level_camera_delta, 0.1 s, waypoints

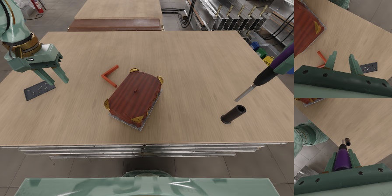R 329 184 225, 0 100 0, 50 0 86, 34. L -320 304 282, 0 100 0, -98 0 -18, 39. Base. Head 0 56. Camera 526, 0 83 56, 100 0 0

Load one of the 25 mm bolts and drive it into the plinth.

R499499500500499500490 L499500500500500499500 B500544500 E503498
